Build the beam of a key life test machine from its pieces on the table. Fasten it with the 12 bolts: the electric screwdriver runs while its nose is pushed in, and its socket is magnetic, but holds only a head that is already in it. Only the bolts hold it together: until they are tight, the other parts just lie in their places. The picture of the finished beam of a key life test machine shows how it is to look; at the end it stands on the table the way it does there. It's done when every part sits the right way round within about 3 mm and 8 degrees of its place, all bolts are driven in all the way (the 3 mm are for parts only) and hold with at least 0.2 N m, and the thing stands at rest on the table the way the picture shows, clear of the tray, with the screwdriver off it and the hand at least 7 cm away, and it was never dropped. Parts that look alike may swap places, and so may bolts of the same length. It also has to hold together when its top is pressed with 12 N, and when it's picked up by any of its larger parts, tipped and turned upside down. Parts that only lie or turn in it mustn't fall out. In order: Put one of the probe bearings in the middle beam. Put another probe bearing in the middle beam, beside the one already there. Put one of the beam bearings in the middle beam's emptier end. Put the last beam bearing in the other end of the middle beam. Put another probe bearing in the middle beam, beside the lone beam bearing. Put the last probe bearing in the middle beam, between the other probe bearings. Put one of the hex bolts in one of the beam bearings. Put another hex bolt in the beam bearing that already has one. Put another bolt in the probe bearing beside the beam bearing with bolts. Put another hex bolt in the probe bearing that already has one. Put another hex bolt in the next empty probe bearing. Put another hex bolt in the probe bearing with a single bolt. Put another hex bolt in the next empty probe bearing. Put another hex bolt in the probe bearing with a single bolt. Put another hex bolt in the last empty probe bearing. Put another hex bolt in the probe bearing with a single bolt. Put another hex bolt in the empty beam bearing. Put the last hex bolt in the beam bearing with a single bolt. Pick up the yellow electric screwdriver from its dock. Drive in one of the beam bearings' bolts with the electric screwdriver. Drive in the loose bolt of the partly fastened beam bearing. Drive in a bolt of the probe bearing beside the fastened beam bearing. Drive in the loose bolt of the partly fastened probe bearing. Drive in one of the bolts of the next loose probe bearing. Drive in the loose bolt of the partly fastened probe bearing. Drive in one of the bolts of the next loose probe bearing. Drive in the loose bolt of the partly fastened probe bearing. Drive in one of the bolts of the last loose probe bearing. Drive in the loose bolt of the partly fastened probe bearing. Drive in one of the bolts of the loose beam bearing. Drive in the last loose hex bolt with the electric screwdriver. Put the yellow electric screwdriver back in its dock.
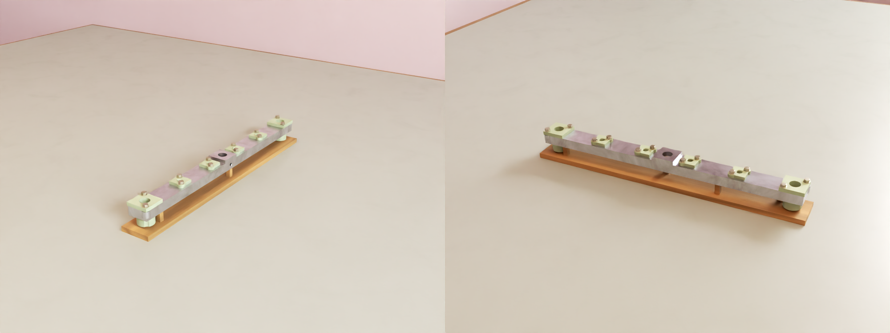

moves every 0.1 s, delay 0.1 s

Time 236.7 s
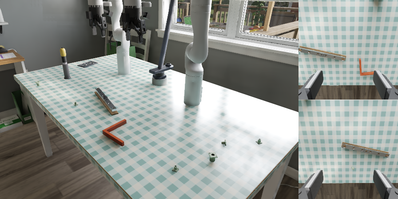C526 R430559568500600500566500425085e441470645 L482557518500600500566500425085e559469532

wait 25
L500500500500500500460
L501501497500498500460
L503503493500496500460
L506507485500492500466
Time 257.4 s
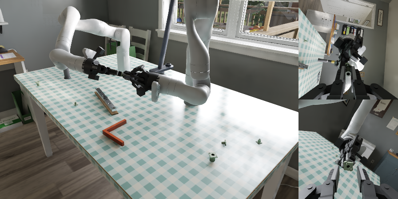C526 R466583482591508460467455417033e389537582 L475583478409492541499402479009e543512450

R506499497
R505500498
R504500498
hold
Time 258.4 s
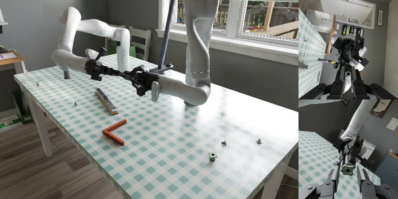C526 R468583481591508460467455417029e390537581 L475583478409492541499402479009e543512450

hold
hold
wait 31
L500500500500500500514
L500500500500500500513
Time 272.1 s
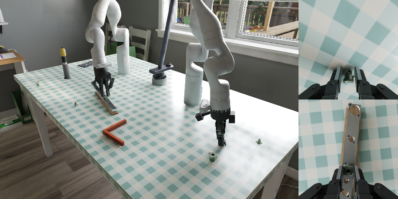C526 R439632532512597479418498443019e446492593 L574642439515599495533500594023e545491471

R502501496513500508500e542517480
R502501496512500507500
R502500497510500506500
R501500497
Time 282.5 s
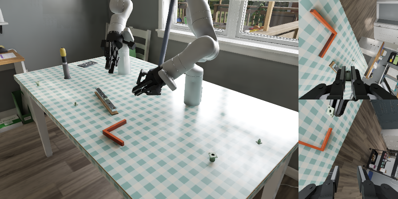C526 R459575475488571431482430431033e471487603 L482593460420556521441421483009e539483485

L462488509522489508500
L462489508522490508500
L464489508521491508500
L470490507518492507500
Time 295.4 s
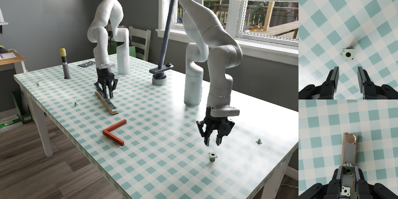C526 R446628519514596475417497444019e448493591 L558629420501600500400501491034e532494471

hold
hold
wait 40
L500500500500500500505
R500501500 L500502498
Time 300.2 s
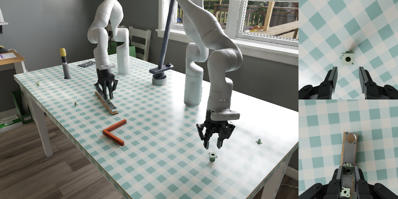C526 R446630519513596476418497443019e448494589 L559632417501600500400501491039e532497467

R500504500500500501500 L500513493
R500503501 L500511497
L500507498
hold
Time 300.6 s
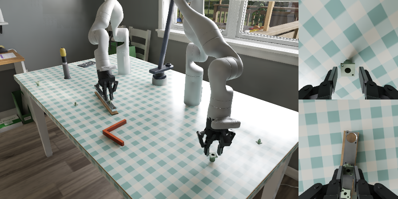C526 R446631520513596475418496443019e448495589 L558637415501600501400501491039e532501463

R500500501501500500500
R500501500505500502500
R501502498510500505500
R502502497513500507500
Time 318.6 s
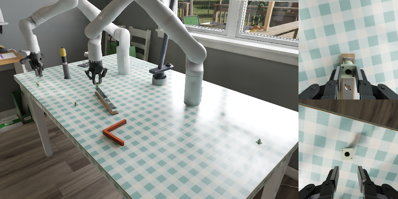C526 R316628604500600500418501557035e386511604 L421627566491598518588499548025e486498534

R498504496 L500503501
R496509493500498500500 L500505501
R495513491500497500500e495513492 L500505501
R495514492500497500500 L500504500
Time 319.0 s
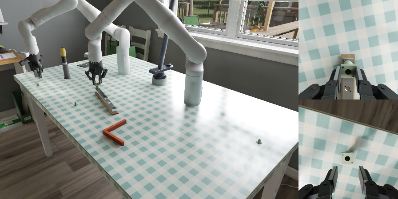C526 R315631601501600500416501555039e384515602 L421629566491598518588499548025e485499534

R497514494500497500500 L500503500
R498511497 L501503499
R500508499
R500504499
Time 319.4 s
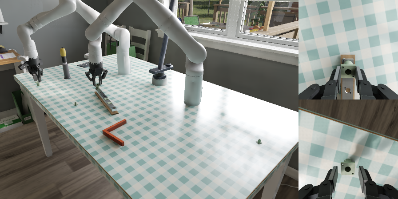C526 R314636599501600500415501552039e383518601 L421630566491598518588499548025e485500534

L500500499499501500500
L500501500497501499500
L499500501494500497500
L499500502491500495500
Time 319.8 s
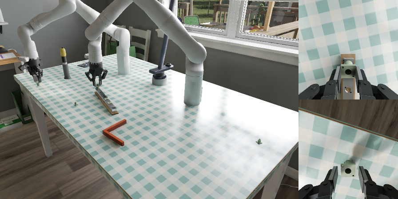C526 R314636599501600500415501552039e382518601 L421630566493599514588499547025e484500537

L498501502490500495500
L498502502490500495500
L499502502492500497500
L499501502495500498500
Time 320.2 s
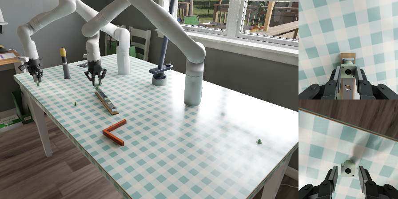C526 R314636599501600500415501552039e383518601 L421630567500600501588500548025e482504548

hold
hold
hold
hold
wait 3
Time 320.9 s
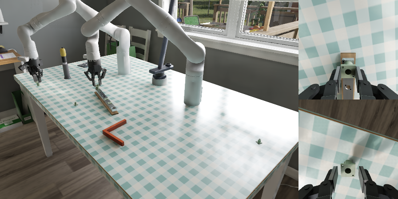C526 R314636599501600500415501552039e383518601 L420630567501600499588500548025e481505549

R500500500500500500461 L500500500
L500503501
L500506501
L500508501
L500507501
L500506501
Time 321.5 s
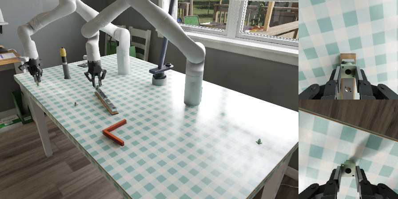C526 R314636599500600500415500552025e383518601 L420632567501600499588500548025e481506549

L500506501
L500505501
L500504500
hold
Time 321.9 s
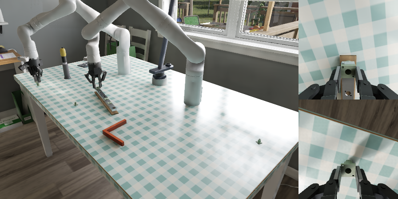C526 R314636599501600500415501552026e383518601 L420635567500600499588500548025e480507550

hold
hold
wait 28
L500500500500500500515
L500500500500500500513
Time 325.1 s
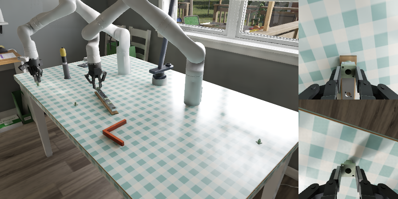C526 R314636599501600500415501552026e383518601 L420635567500600499588500548025e479507549

hold
hold
hold
R500497499 L500497500
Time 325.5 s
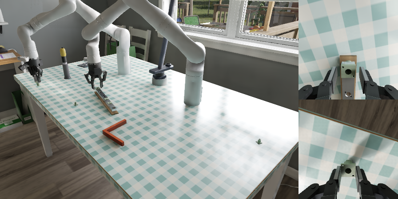C526 R314636599501600500415501552026e383518601 L420635567500600499588500548038e479507549

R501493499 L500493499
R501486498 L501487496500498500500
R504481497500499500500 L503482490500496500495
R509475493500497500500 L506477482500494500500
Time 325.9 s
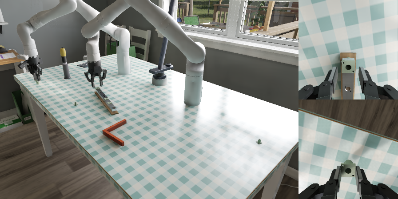C526 R314632599500600500415500552026e384516601 L421631566500600499587500549034e481506549

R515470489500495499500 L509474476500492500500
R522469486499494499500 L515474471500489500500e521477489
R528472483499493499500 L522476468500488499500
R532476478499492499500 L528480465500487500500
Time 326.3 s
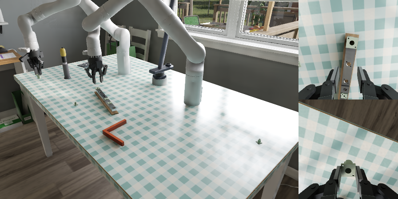C526 R324619593501600498411502545026e394505602 L427620554500600499578500562034e491495543

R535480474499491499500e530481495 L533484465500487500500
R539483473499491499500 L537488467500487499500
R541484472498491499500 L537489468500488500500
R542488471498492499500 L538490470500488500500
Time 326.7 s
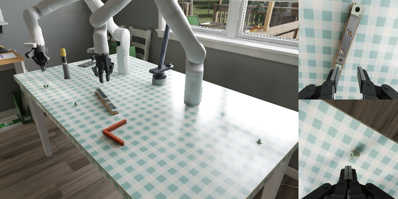C526 R340611582502600496405503532000e407497602 L442614540500600500566500576034e503485537

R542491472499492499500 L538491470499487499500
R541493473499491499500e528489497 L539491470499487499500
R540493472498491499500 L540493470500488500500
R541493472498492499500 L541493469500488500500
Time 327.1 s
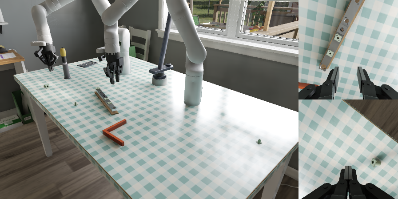C526 R357607570504600494402505520000e419492601 L459610527500600499550500586034e517478532

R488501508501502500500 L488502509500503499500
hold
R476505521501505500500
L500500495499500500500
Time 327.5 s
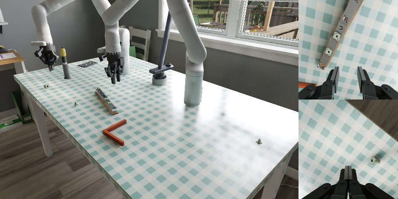C526 R355608571504600494402505521000e417492602 L457611528501600499552500586034e514479532

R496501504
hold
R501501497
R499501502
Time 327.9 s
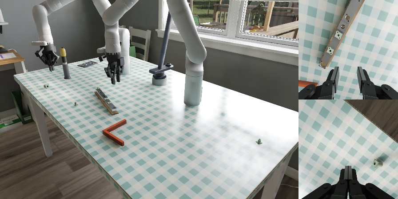C526 R354608572503600495403504522000e417492602 L456611529501600499553500585034e514479533

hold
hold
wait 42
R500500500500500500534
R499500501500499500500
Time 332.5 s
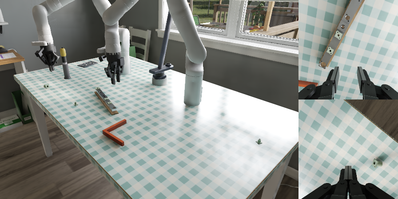C526 R354608572503600495403504522000e417492602 L456611529501600499553500585034e514479533

R497501502500496500500
R493502505500492501500
R489503508500488501500
R484504511500483501500e487504503
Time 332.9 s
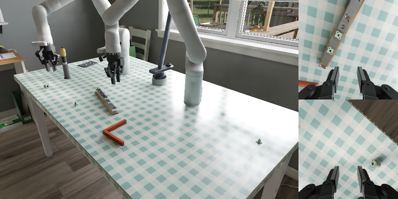C526 R352608574503600495401504514034e414492603 L456611529501600499553500585034e514479533

R481505513501478501500
R480506515501475502500e480503511
R479505516500474502500e476499521
R478505516500473502500e473499526
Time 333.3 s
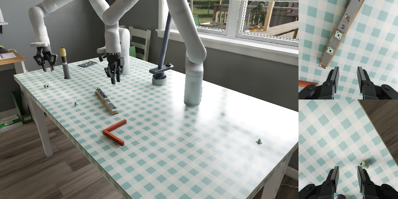C526 R344611579502600497402502481034e406494608 L456611529501600499553500585034e514479533

R478505516500473502500e472501528
R478507515501473501500e472503527
R478508516501474501500e473506525
R480511515501474501500
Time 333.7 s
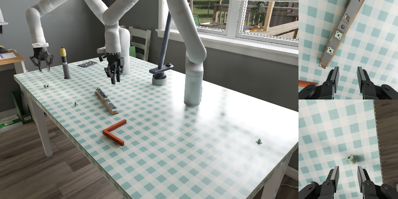C526 R335613586501600499417500444034e394495619 L456611529501600499553500585034e514479533

R482514514501474501500
R485518511500477501500
R488521510500481501500
R492521507501486501500
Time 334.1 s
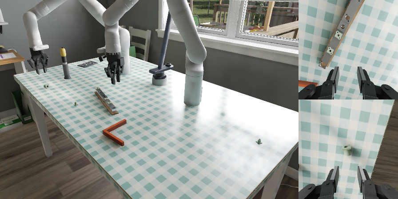C526 R328620592500600500442500418034e386499623 L456611529501600499553500585034e514479533

R496520503501490501500
R498515501500494500500
R499510502500498500500
R499505501
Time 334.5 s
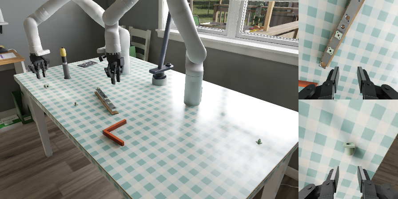C526 R326627593500600500454500411034e383502623 L456611529501600499553500585034e514479533

hold
hold
R500500500
R500500500
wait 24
R500500500500500500503
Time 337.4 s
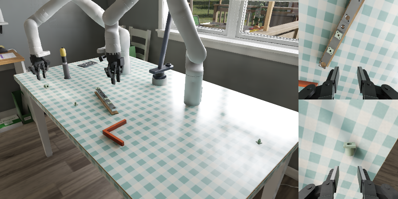C526 R326628593499600500453500412034e383502623 L456611529501600499553500585034e514479533

R502503499499500499503
R503506497499500498503
R506510496499500497496
R507512494498499496500
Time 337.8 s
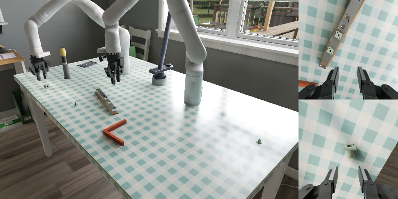C526 R327630592501600499453500412038e382503623 L456611529501600499553500585034e514479533

R507514496498499496500
R505514497
R503514497499500499500
R501514499
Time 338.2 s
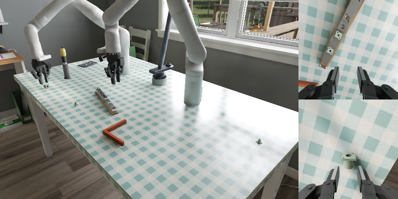C526 R329636590506600497454500411033e378507623 L456611529501600499553500585034e514479533

R500513500
R500510499
R501507499
R500504500
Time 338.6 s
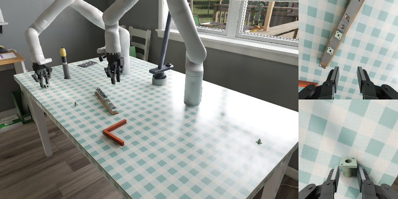C526 R329641590506600497454500411033e376510622 L456611529501600499553500585034e514479533

hold
hold
hold
R500499500500500500467
hold
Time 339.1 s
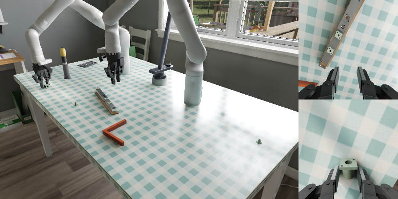C526 R330641590506600497454500411033e376510622 L456611529501600499553500585034e514479533

hold
hold
hold
hold
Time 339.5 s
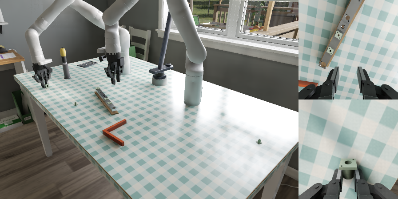C526 R330641590506600497454500411019e376510622 L456611529501600499553500585034e514479533

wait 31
R500499500 L499499501500501501505
R500496500 L498498502501503501500
R501489500500500499500 L496495504502505502500
R503482499500500498500 L493492506503508503500
R508474497500499495500 L490489509503513505500
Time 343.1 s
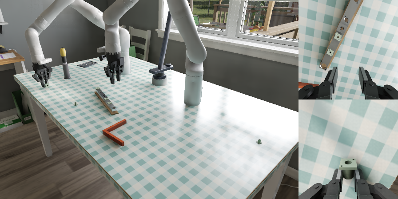C526 R330638590507600497454500411019e377508623 L455609530499600501557500582039e516478531

R515469495501498491500 L489486509504516506500
R523466492501498488500e505496498 L487484511505518506500
R531467489501497486500 L486482510505519507500
R540471485501497484500 L487482511505520508500
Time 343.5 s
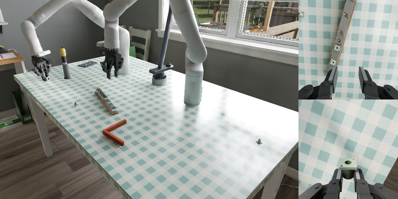C526 R337625588519598498457506410019e380505623 L450603534492599508575501566039e520477528

R546476483502497483500 L487481511505520509500
R551483482501497482500 L486482512505519509500
R553489482501496482500 L485482513504519509500
R555492481501497482500 L485484514503519510500
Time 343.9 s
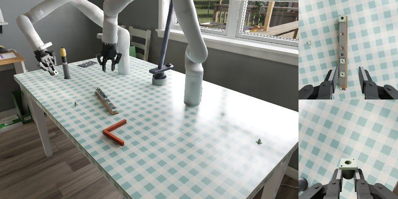C526 R354616582538592500463516409019e380506621 L445596538484597517589507545039e523476524

R555493479501497482500 L484487515503519511500
R554494479500497483500 L485492514503517510500
R553496479500497482500 L486498513502515509500
R553495480500497482500e497515484 L490503511502512507500e494503495
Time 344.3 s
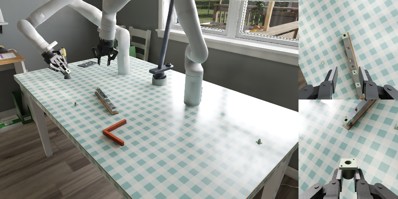C526 R379613573562579504473526407019e378511616 L437591545475593527596521517039e524476520

R553495481500498483500 L492507508501509506500
R553496480499498483500 L495508506501506504500
R552497480499498483500 L497507505
R552496480500498483500 L498504501
